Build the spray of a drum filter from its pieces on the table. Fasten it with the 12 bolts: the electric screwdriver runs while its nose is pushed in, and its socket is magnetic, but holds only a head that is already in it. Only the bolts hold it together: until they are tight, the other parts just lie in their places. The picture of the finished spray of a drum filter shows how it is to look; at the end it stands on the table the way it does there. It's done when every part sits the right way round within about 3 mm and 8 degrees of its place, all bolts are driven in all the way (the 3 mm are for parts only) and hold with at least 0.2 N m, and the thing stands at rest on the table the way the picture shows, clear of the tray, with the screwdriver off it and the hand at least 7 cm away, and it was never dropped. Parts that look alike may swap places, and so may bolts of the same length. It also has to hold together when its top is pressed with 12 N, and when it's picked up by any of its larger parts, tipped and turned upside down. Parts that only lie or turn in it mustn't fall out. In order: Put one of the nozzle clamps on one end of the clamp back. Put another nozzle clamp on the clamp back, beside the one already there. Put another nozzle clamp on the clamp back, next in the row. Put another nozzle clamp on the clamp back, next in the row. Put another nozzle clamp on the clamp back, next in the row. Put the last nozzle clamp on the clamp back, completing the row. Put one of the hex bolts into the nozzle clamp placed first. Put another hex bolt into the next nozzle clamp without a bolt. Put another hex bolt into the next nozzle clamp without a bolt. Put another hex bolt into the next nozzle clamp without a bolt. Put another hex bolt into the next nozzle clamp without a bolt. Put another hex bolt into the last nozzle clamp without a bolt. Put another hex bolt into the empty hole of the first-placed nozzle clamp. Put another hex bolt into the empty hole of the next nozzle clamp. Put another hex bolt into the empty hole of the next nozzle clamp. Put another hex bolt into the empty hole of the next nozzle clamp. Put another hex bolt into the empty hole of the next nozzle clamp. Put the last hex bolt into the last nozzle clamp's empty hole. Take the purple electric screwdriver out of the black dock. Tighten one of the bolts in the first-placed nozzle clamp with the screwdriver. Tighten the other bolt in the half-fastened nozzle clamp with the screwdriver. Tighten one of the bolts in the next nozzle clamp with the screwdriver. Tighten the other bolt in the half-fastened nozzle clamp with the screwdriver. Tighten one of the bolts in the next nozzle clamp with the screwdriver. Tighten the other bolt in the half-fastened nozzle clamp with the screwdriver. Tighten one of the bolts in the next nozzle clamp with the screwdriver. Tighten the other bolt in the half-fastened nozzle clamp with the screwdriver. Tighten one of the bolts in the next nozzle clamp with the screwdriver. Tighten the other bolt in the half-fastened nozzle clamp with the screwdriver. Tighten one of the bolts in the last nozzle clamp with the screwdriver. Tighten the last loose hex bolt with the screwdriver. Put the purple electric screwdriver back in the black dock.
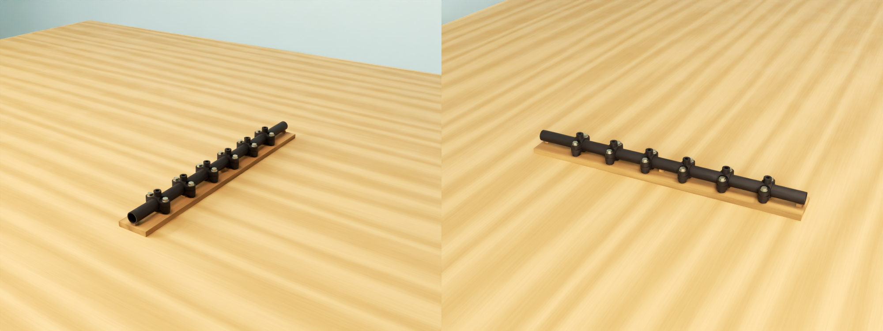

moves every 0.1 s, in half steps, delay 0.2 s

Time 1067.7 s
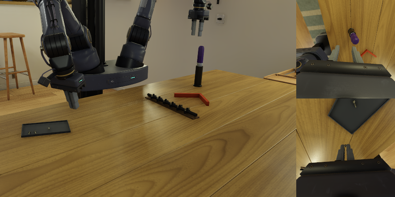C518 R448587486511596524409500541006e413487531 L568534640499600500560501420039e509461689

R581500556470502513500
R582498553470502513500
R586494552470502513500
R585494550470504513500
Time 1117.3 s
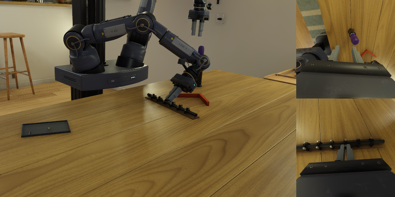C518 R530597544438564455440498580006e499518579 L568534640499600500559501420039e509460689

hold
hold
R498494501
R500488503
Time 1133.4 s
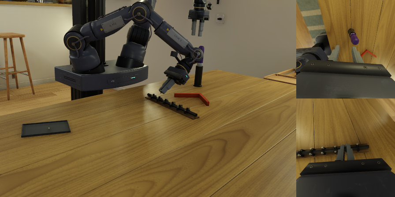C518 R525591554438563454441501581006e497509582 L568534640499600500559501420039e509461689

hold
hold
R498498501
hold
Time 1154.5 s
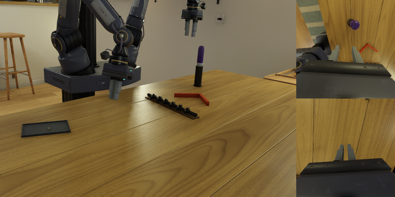C518 R471586503491598482411500546012e423474535 L558534629499600500559501420039e499461678

R438502447530478489500
R439502448530478489500
R442504449528478491500
R441506447529480492500
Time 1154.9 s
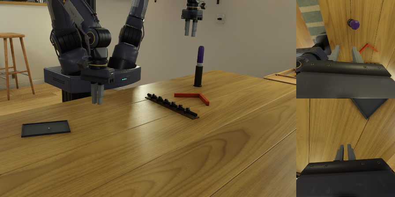C518 R458587491501600504405500531012e410480527 L558534629499600500559501420039e499461678

R439508444531480494500
R439510444529478495500
R440512446530478497500
R440514446532480498500
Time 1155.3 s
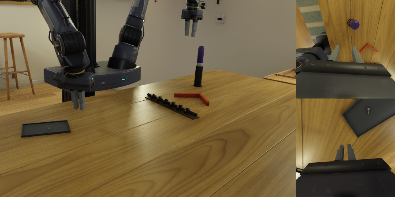C518 R445588478504596527401500516012e404492516 L558534629499600500560501420039e499461678

R441516447527482499500
R446518451518486501500
R458518459511490501500
R473514475
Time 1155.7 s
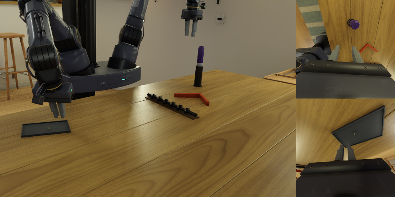C518 R432592466501588547400500501012e406513505 L558534629499600500559501420039e499461678

R484508490
R493502498
R498500501500500500500
hold
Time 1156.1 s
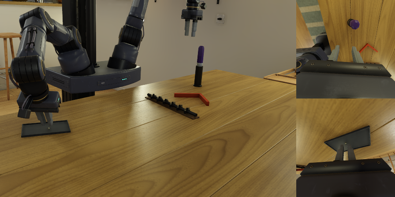C518 R426595461499586550400500498012e407520503 L558534629499600500559501420039e499461678

hold
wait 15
R500500503
R499504508
R500508513498498501500
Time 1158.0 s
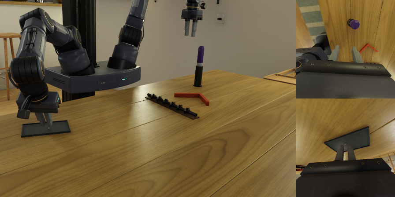C518 R427595461499586551400500498012e408520503 L558534629499600500559501420039e499461678

R500512516497496500500
R498514514
R499512511
R499508508
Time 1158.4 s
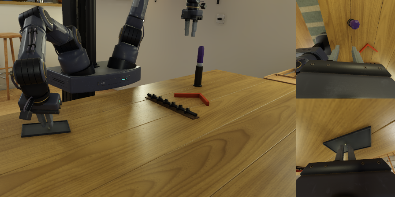C518 R426597463498587550400500496012e406518504 L558534629499600500559501420039e499461678

R498506507
hold
R500500503
hold
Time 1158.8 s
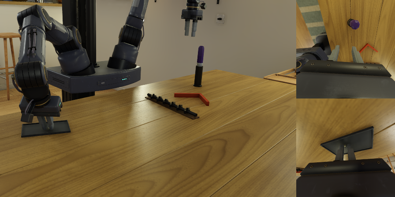C518 R426600465498587550400500496011e405517504 L558534629499600500559501420039e499461678

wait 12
R500500503500500500489
hold
hold
hold
hold
hold
hold
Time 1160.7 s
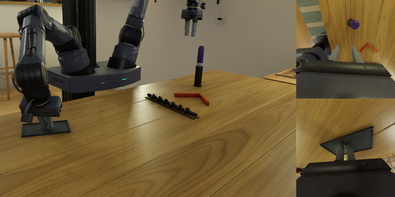C518 R426600465498587550400500496006e405517504 L558534629499600500559501420039e499461678

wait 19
R500498503
R502490503
R504482505
R507472509
R516466520497502500500
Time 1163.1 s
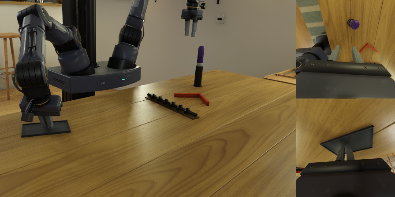C518 R427598465498587550400500496006e405516504 L558534629499600500559501420039e499461678

R532458538492506499500
R549456556486510501500
R559466566478514502500
R564480569471518502500
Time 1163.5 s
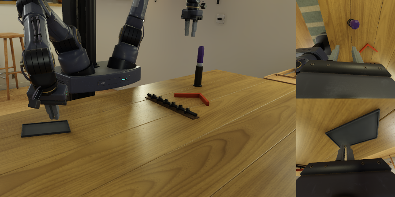C518 R433590473500590544400499501006e404502510 L557534629499600500559501420039e499461678

R563488570468522502500
R564492572470522503500
R565494571471520505500
R564494569471520508500
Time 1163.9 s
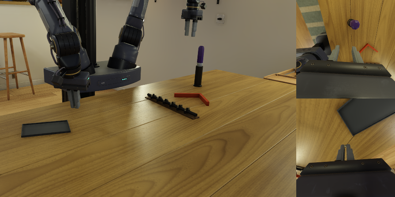C518 R448587488503597522401499516006e405484523 L558534629499600500559501420039e499461678

R565496574471522508500
R563498570471520508500
R563498570470520511500
R564498572471522512500
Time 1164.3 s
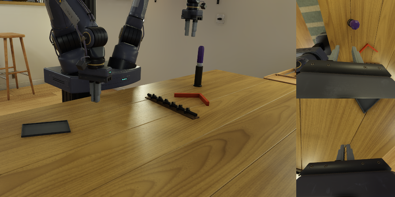C518 R462587503499600500405499531006e414475532 L558534629499600500560501420039e499461678

R564498572473522514500
R564500572473522514500
R564500572472522517500
R564500569472522517500
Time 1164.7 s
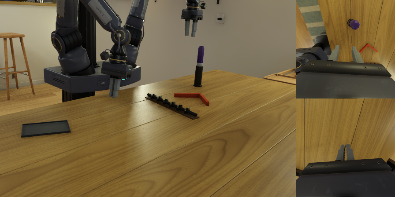C518 R477587519487597480411498546006e432472541 L558534629499600500559501420039e499461678

R564500566475520517500
R562500566476520518500
R560500564476520518500
R562500566476522518500
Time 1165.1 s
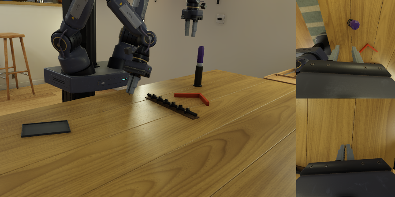C518 R491587534469588464420497560006e456478553 L558534629499600500559501420039e499461678

R561502569478522520500
R564506572479520522500
R563508570482518522500
R559510566485516519500
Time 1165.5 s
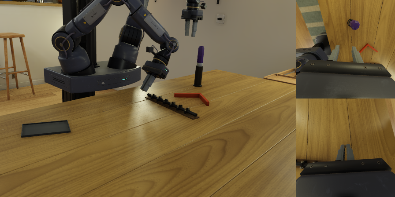C518 R506587549450575456432497573006e476492568 L558534629499600500559501420039e499461678

R554516559488512514500
R543520548493508508500
R526516530
R514510515500500500500
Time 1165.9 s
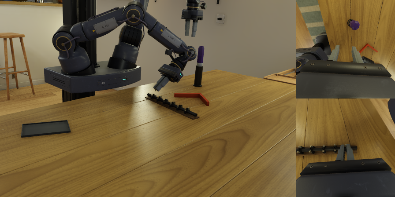C518 R518591563437564456440496580006e489512580 L558534629499600500559501420039e499461678

R504502505
R498500501
hold
hold
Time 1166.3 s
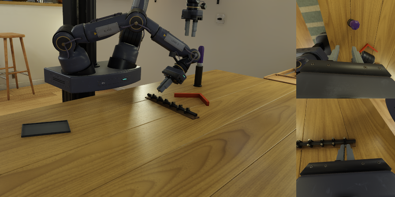C518 R520592565437564456440496580006e490515582 L558534629499600500559501420039e499461678

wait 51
R495500497
R492500493
R491500492
R489502493
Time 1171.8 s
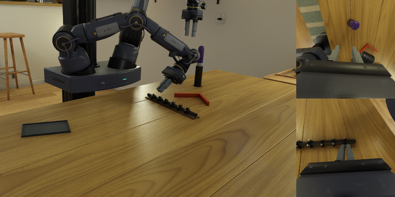C518 R519592564437564456440496580006e490514581 L558534629499600500559501420039e499461678

R489502493
R489500493
R489502493
R489504493
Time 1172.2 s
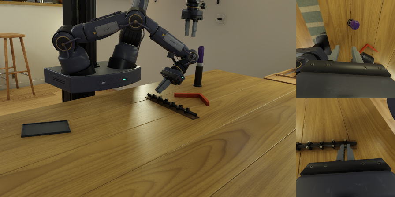C518 R518593562437564456440496580006e489513580 L558534629499600500559501420039e499461678

R491504495
R493504498
R496504498
R497504500
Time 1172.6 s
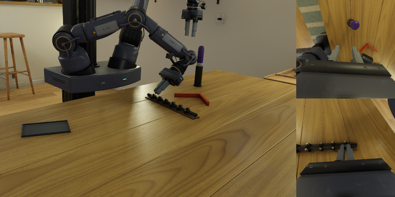C518 R516594561437564456440496580006e489512579 L558534629499600500559501420039e499461678

R498504501
hold
R499500498
hold
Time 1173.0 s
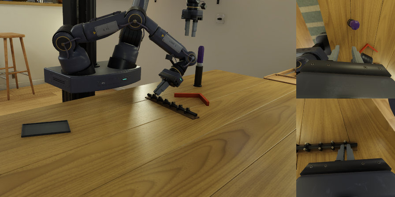C518 R516595561437564456440496580006e489513579 L558534629499600500559501420039e499461678

hold
hold
hold
hold
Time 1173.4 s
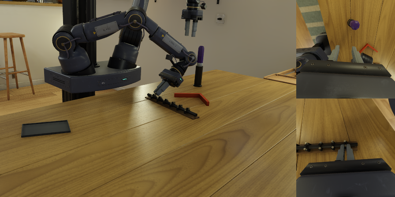C518 R516595561437564456440496580006e489513579 L558534629499600500559501420039e499461678

hold
hold
hold
R497500500
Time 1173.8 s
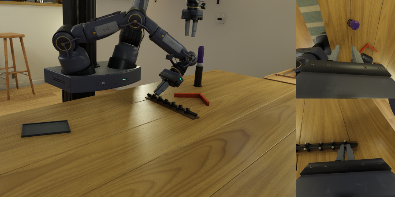C518 R516595561437564456440496580006e489513579 L558534629499600500559501420039e499461678

R497504502
R497506502
R496506501
hold
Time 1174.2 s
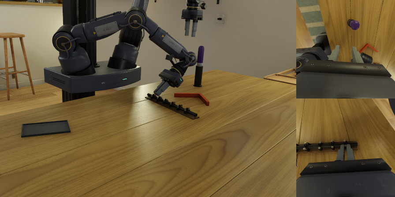C518 R516596562437564456440496580006e489514579 L558534629499600500559501420039e499461678

R497502500
hold
hold
hold
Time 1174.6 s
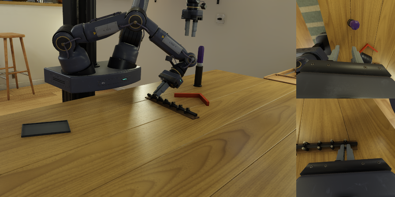C518 R516597562437564456440496580006e489514579 L558534629499600500559501420039e499461678

hold
hold
hold
hold
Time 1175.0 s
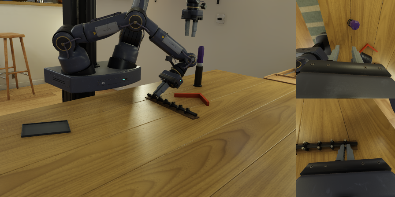C518 R516597562437564456440496580006e489514579 L558534629499600500559501420039e499461678

hold
hold
hold
hold
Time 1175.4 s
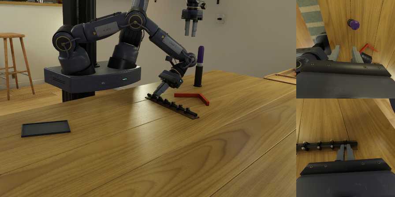C518 R516597562437564456440496580006e489514579 L558534629499600500559501420039e499461678

hold
hold
hold
hold
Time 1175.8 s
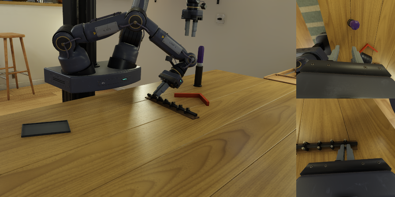C518 R516597562437564456440496580006e489514579 L558534629499600500559501420039e499461678

hold
hold
hold
hold
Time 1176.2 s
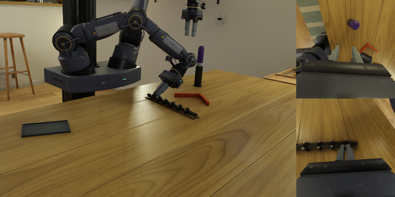C518 R516597562437564456440496580006e489514579 L558534629499600500559501420039e499461678

hold
hold
hold
hold
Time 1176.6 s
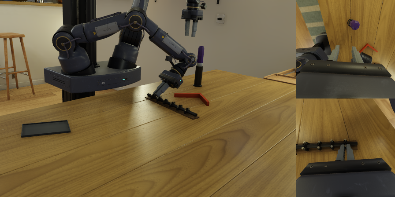C518 R516597562437564456440496580006e489514579 L558534629499600500559501420039e499461678

hold
hold
hold
hold
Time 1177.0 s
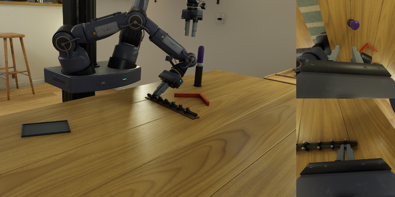C518 R516597562437564456440496580006e489514579 L558534629499600500559501420039e499461678

hold
hold
hold
hold
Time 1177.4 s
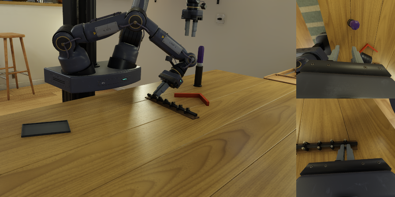C518 R516597562437564456440496580006e489514579 L558534629499600500559501420039e499461678

hold
hold
hold
hold
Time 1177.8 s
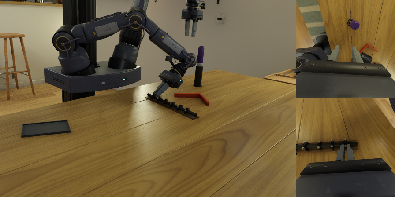C518 R516597562437564456440496580006e489514579 L558534629499600500559501420039e499461678

hold
hold
hold
hold
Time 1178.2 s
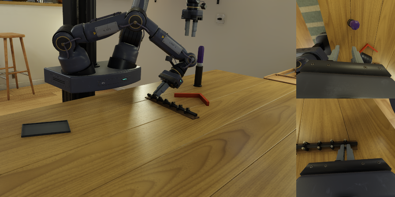C518 R516597562437564456440496580006e489514579 L558534629499600500559501420039e499461678

hold
hold
hold
hold
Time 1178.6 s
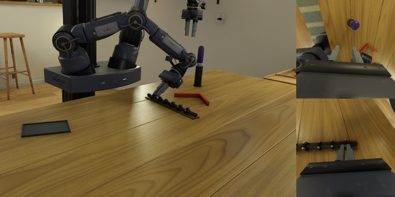C518 R516597562437564456440496580006e489514579 L558534629499600500559501420039e499461678

hold
hold
hold
hold
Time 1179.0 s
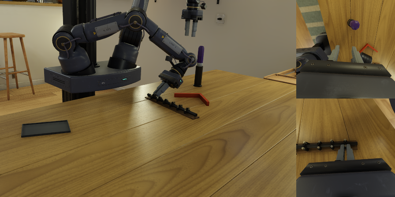C518 R516597562437564456440496580006e489514579 L558534629499600500559501420039e499461678

hold
hold
hold
hold
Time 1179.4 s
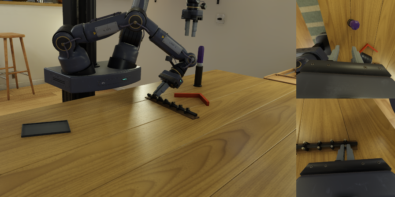C518 R516597562437564456440496580006e489514579 L558534629499600500559501420039e499461678

hold
hold
hold
hold
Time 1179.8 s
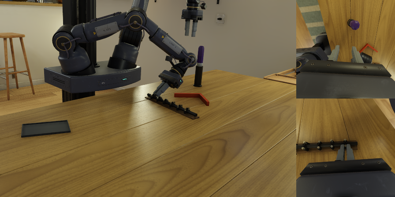C518 R516597562437564456440496580006e489514579 L558534629499600500559501420039e499461678

hold
hold
hold
hold
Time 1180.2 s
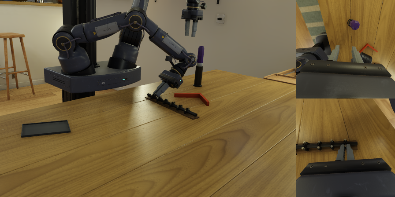C518 R516597562437564456440496580006e489514579 L558534629499600500559501420039e499461678

hold
hold
R497498500500500500515
R497498500500500500505
